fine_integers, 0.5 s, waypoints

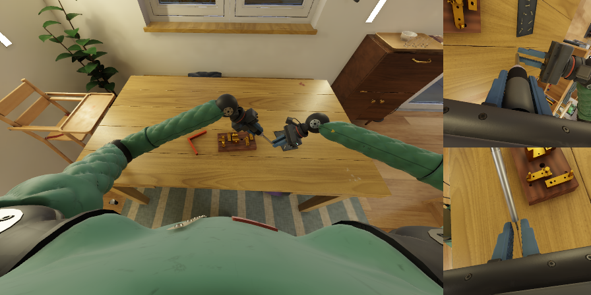R 579 -261 119, -1 62 -78, 100 0 -1, 13. L 578 -146 218, 0 -71 -71, 0 -71 71, 31. Camera 132 -1 762, 54 3 -84, 4 -100 0
57856,-26058,11929,-18336,-18328,-6285,1340,57773,-14611,21800,23573,40,-53,3108

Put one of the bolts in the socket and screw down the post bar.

58196,-27347,12968,-18441,-18431,-6149,1840,58324,-13723,22899,24032,58,-100,2110
